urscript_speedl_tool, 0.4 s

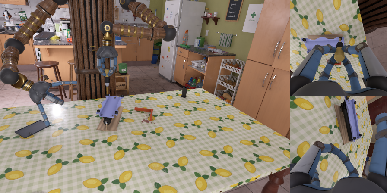R -438 492 916, 75 61 25, 47 -23 -85, 0, tips 0 -8 162, 135 0 166, 0 8 162, -140 0 163. L -227 371 1141, -1 100 -4, -65 3 76, 24, tips 0 27 177, 21 -2 177, 0 -16 177, -20 -1 178. Base. Camera 1394, 3 42 91, 100 -6 0

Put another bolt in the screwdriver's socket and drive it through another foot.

speedl(in_tool([0.048, 0.019, 0.021, -0.06, 0.31, 0.39]), a=5) # right
rq_move(255) # right
set_thumb([0.000, 0.000, 0.000]) # right
set_index([0.000, 0.000, 0.000]) # right
set_middle([0.000, 0.000, 0.000]) # right
set_ring([0.000, 0.000, 0.000]) # right
speedl(in_tool([0.000, 0.000, 0.000, 0.00, 0.00, 0.00]), a=5) # left
rq_move(244) # left
set_thumb([0.000, 0.000, 0.000]) # left
set_index([0.000, 0.000, 0.000]) # left
set_middle([0.000, 0.000, 0.000]) # left
set_ring([0.000, 0.000, 0.002]) # left
set_base([0.000, 0.000, 0.000])
